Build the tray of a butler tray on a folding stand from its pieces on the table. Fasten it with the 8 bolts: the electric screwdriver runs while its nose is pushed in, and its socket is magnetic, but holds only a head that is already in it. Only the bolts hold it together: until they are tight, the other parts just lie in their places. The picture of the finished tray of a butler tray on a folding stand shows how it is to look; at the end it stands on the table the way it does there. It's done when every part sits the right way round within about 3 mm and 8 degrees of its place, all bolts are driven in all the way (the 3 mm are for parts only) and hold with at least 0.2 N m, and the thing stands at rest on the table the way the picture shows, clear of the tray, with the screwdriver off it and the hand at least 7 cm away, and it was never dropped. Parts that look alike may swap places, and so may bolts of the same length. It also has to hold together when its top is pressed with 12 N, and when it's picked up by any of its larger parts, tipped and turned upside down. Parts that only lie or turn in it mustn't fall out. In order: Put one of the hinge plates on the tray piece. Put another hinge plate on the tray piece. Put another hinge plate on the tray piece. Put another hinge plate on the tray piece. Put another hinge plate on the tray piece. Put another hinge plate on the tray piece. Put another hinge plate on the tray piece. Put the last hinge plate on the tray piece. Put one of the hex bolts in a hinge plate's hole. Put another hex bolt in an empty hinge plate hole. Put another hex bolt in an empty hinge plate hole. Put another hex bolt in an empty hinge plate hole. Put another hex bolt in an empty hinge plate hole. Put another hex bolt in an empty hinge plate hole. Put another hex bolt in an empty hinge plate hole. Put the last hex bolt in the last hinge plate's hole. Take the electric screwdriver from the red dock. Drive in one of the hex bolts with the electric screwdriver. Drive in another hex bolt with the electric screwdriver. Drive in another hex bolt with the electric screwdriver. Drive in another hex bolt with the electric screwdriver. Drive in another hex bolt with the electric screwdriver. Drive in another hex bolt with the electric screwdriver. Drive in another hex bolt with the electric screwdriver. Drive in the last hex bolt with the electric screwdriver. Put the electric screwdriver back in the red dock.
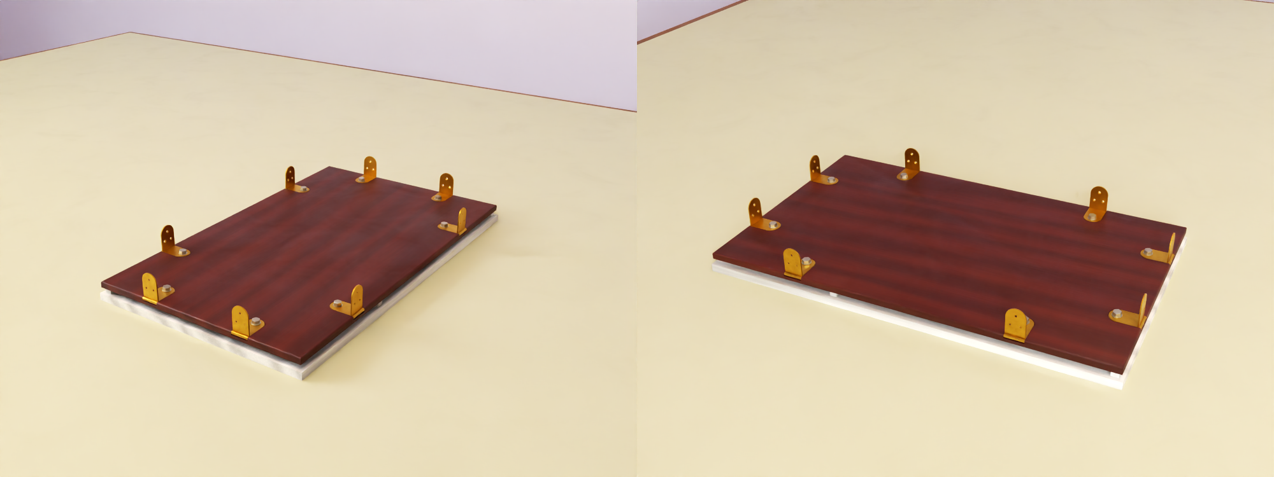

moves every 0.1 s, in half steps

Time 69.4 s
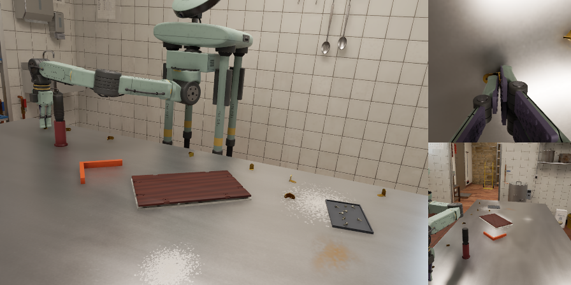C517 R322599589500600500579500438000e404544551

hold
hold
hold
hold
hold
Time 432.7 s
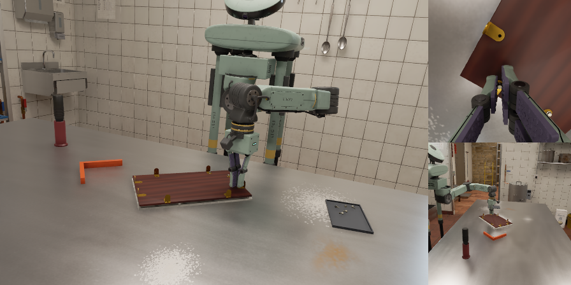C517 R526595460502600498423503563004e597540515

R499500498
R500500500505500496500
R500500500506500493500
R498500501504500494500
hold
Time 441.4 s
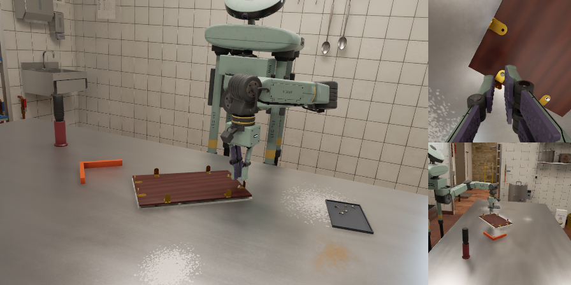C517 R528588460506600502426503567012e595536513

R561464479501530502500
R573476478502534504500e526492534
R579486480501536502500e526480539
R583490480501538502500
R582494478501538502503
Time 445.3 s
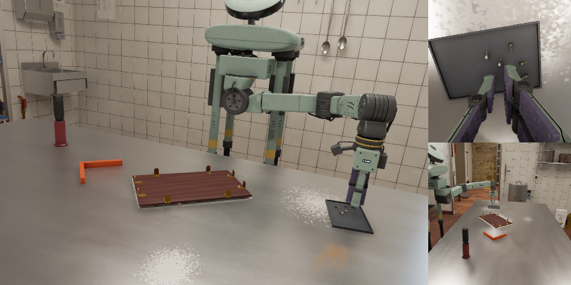C517 R603593439500600500537500593011e609545528

R495514502
R491526504500502500500
R491528504500502500497
R495522502
R496518502
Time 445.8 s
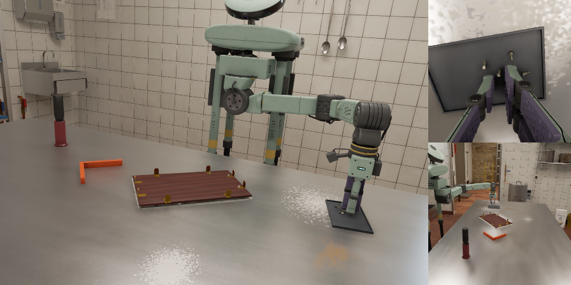C517 R601599440500600500538500593012e610548529

R498514501
hold
R500504500
R500504500500500500494
R500504500500500500494
R500504500500500500494
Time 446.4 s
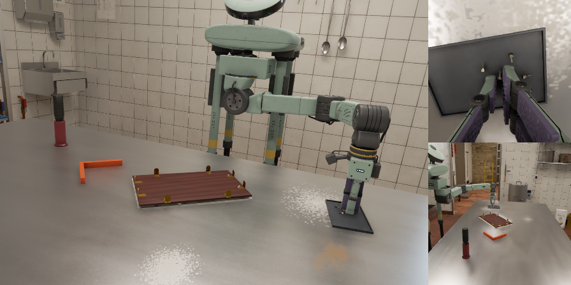C517 R601600440500600500538500593006e610549530

R499502498500500500493
R499496498
hold
R500504500
hold
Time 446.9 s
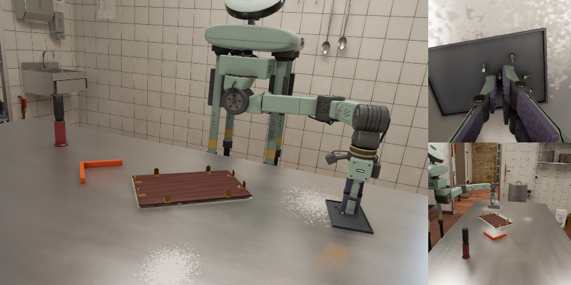C517 R601600440500600500538500593006e610549529

hold
R500502500
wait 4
R500498500
R500482500
R496460500500498500500
R475448502500490500500
R452450506500480500500
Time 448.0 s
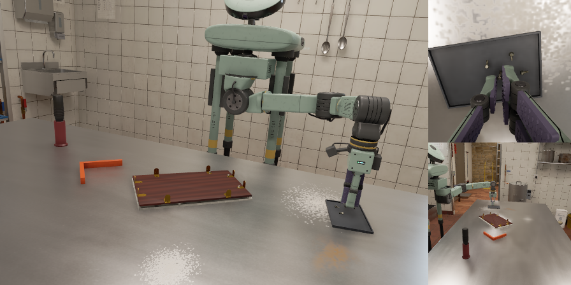C517 R599593440500600500535500594006e609545529

R433460508502470499500
R419468510501464502500
R409482512501462502500
R405492514501462502500
R402498515500462500500
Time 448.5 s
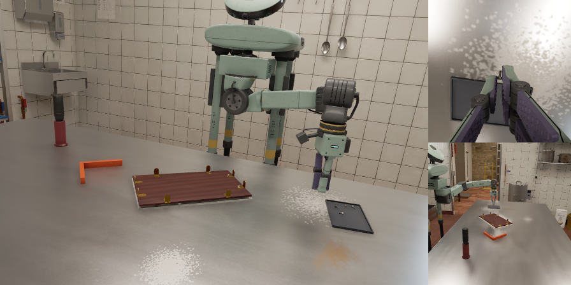C517 R577586443500600500504500600006e607540527

R396500518500460500500
R398500517501460502500
R400500516501462502500
R403498517501462502500
R403496519501462502500e474494470
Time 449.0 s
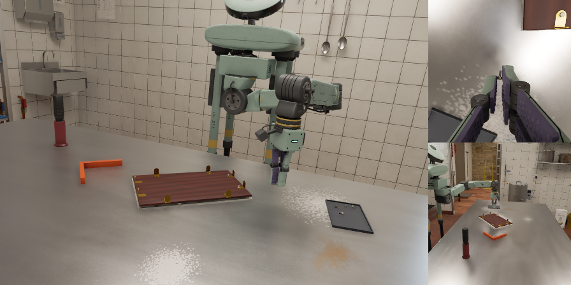C517 R550586447500600500468500595006e602537521

R405496518501460502500
R404498515500460500500
R401498514500462500500
R400500516500462500500
R401502518501462502500
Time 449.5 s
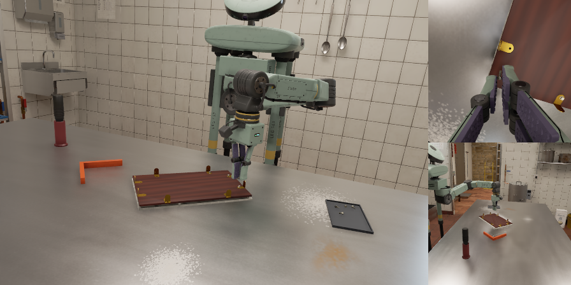C517 R524586452501600500437500578006e592534511

R400500516501462502500
R397500515498460501500
R397502515498460501500
R401502518500460500500
R401500523501460502500
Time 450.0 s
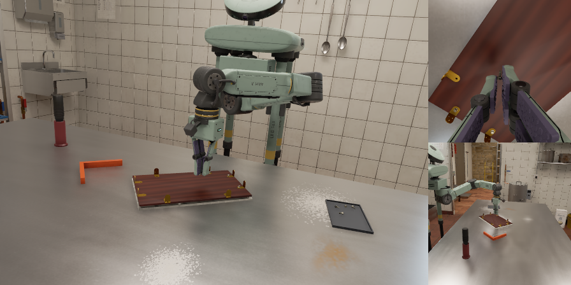C517 R498586456500600500414500551006e576529501

R398500522501460502500
R400500516498462501500e426494467
R397498515498462501500
R397498515500462500500
R399498514500462500500
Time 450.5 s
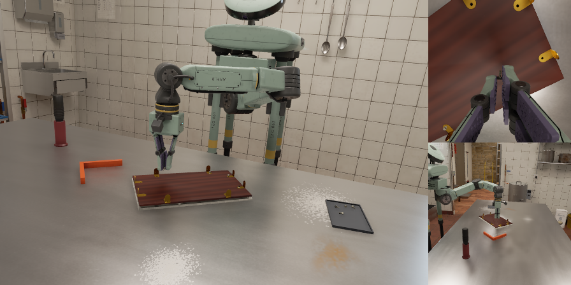C517 R470586461501600500402500517006e555526492

R399500514499460503500
R401502514499460503500
R400502512498460501500
R404502515498462501500
R404500516498462501500
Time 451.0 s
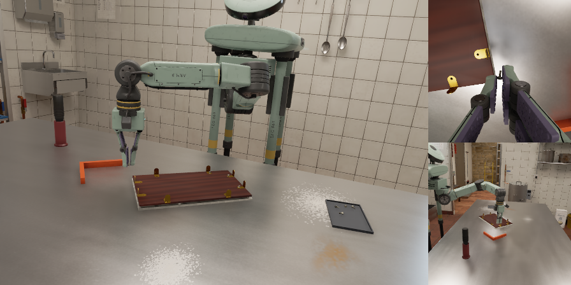C517 R444586465500600500402501481006e531525490

R406500516498462501500
R407504513500462500500
R413510511499466503500
R419514510499468503500
R426518511498470501500
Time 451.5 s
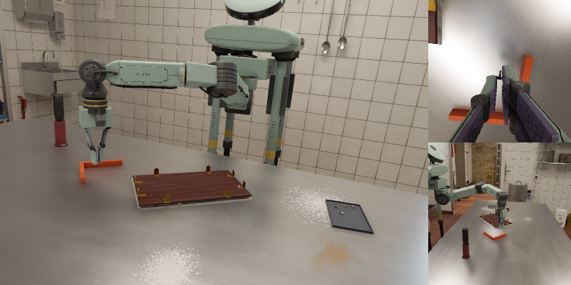C517 R420588468500600500413500450006e507528493

R436522509498474501500
R448524510498478501500
R462522508500482500500
R478512505
hold
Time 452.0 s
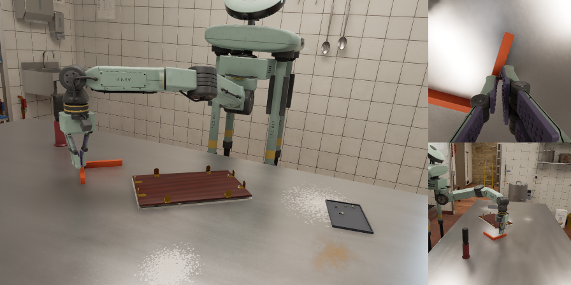C517 R408593471501600500424501435006e494532496

R500500500499500503500
hold
hold
hold
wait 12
R500500500500502500500
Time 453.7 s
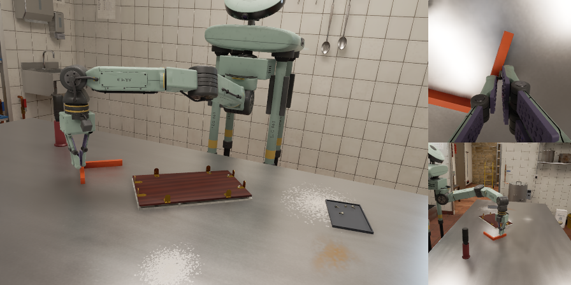C517 R408593471500600500424500435006e495531496

R503506497500512500500
R506512493500522500500
R506514493500522500500
R503510497500514500500
R502508499500506500500
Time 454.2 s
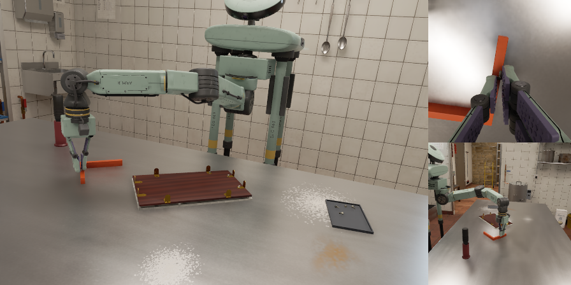C517 R409595470500600500415500447006e496533495

R502506499
R502504499
hold
R500502500
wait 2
R500502500500500500514
R500502500500500500505
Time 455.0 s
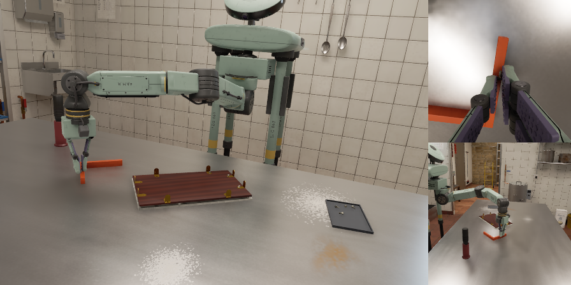C517 R409596470500600500415500447006e496533495

hold
hold
hold
R500498500
R500492500499502498500
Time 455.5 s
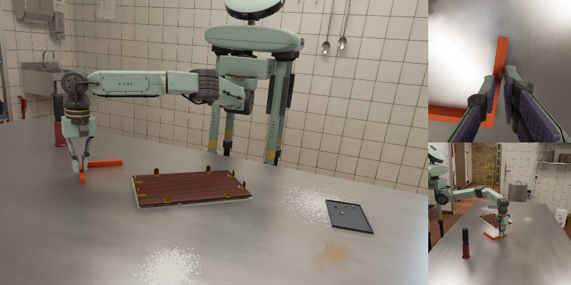C517 R409596469500600500415500447011e496533495

R500488500491502495504
R502490499481504491500
R502494499475506487500
R499498498474506485496
R499498498476504486500
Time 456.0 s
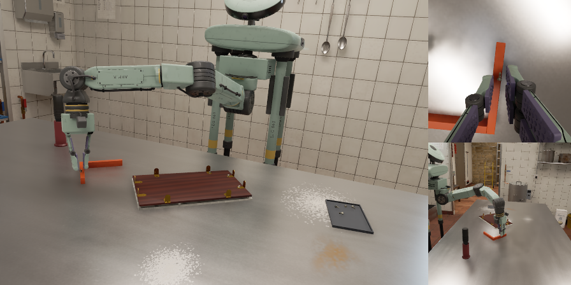C517 R409594469509598482413499451013e493529498

R500500500483502490500
R501498497483504492500
R501500497479504487500
R500500500473504484500
R500500500468504482500
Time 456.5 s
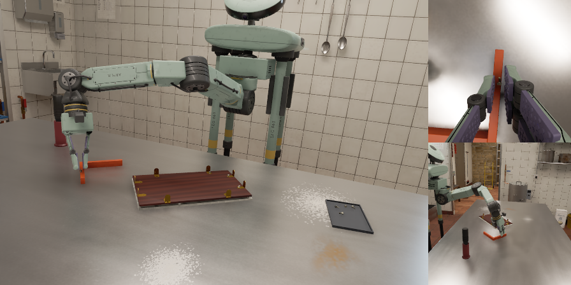C517 R409594469519591462411499454012e488526502

R501500502466504482504
R499502503466502482500
R501502502474502485500
R499500503483502490496
R502500504483500492500
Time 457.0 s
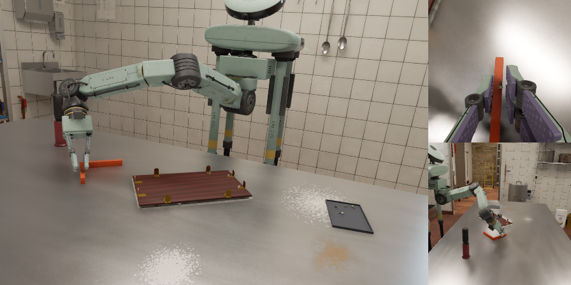C517 R409594469529576441410500456013e480525508

R498502505481500491500
R498506505475500487500
R496506506471500484500
R496506506467500484500
R496506506464500483500
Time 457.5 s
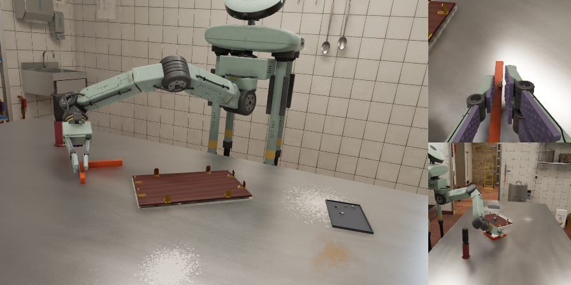C517 R409595471537554424410500456012e471528514

R497506508466500482500
R495506509466500482500
R496506506467500484500
R498506505472500486500
R500504504480500489500
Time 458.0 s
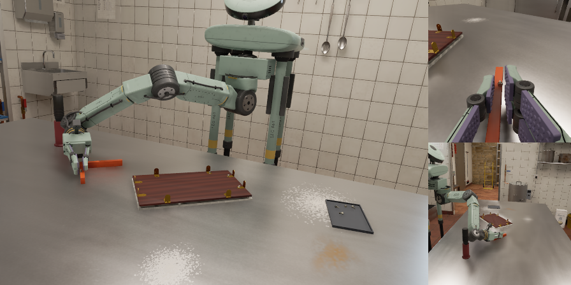C517 R408597472543525413410500456012e461536522

hold
hold
hold
hold
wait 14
R500500496
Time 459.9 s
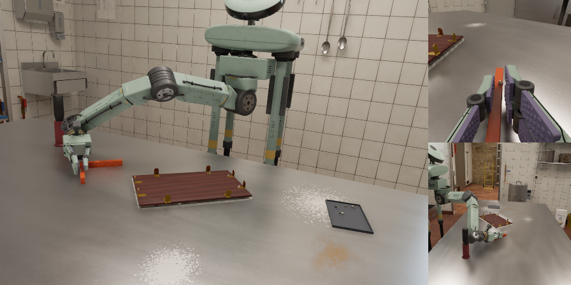C517 R408597472543523413410500456012e460538523

R500502491
R502502490500502500500
R503500492
hold
hold
